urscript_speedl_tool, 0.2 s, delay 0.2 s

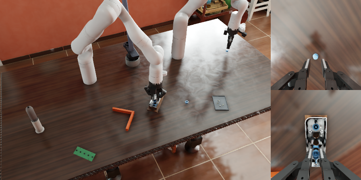R 71 1076 1020, 0 100 0, 93 0 -36, 18. L 629 1072 1524, -1 100 0, -33 -1 -94, 30. Camera 1132, -3 70 71, 100 4 0

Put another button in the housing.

speedl(in_tool([0.000, -0.001, 0.023, 0.00, 0.00, 0.00]), a=5) # right
rq_move(219) # right
speedl(in_tool([0.000, 0.000, 0.000, 0.00, 0.00, 0.00]), a=5) # left
rq_move(165) # left
